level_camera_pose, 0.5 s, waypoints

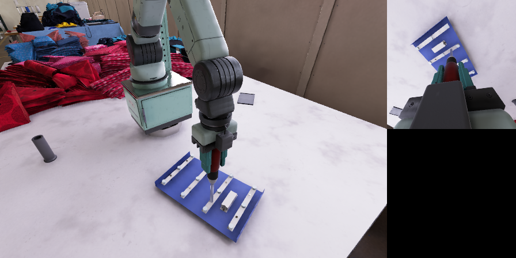R 40 355 348, 0 100 0, -86 0 -51, 34. Camera 553, -2 58 82, 100 3 0
R510589337500600500414500449034

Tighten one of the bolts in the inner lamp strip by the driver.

R510590337500600500414500449025
